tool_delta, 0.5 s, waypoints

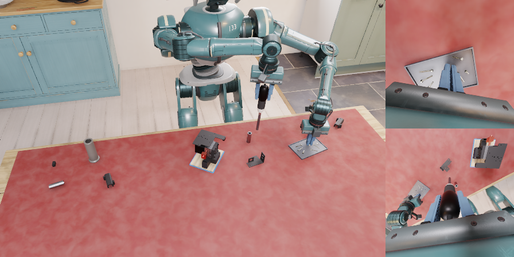R 255 704 943, 0 100 1, -99 0 17, 34. L 522 1014 1003, 0 100 2, 100 0 -7, 2. Base. Camera 1029, -1 68 74, 100 1 0

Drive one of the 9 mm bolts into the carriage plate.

R500500499500500500466 L500497473503502493503 B500500500
